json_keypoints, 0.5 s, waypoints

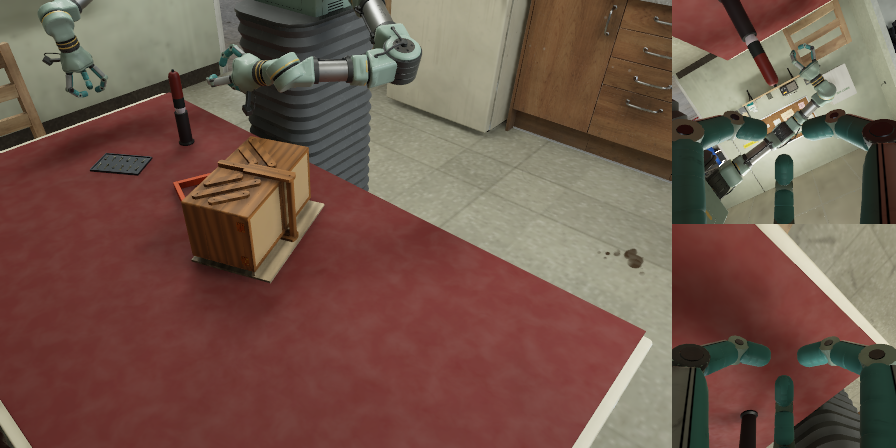R 590 -376 125, -18 -3 -98, -97 -13 18, 28, tips 0 -22 133, 19 11 132, -19 11 132. L 470 139 284, 10 -96 -24, 99 11 -2, 35, tips 0 26 132, 22 -13 132, -22 -13 132. Base. Camera 1274 1262 835, -59 -53 -61, -67 75 -1
{"right": {"points": [611.9, -372.1, 243.1, 613.9, -372.7, 120.7, 567.1, -379.0, 129.4], "thumb": [0.0, -22.1, 132.5], "index": [18.8, 11.1, 132.3], "middle": [-19.0, 11.2, 132.5]}, "left": {"points": [458.5, 254.3, 313.3, 497.9, 141.5, 283.3, 442.7, 135.6, 284.5], "thumb": [0.0, 26.3, 132.4], "index": [21.8, -12.7, 132.2], "middle": [-22.3, -12.7, 132.5]}, "base": [0.0, 0.0, 0.000]}

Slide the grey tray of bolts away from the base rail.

{"right": {"points": [612.0, -372.3, 242.9, 614.2, -372.9, 120.6, 567.0, -379.4, 129.3], "thumb": [0.0, -21.7, 132.6], "index": [19.3, 11.2, 132.1], "middle": [-19.4, 11.2, 132.2]}, "left": {"points": [458.6, 254.3, 313.1, 498.2, 141.5, 283.3, 442.6, 135.6, 284.5], "thumb": [0.0, 26.2, 132.4], "index": [22.1, -12.8, 132.3], "middle": [-21.9, -13.1, 132.4]}, "base": [0.0, -0.2, 0.208]}
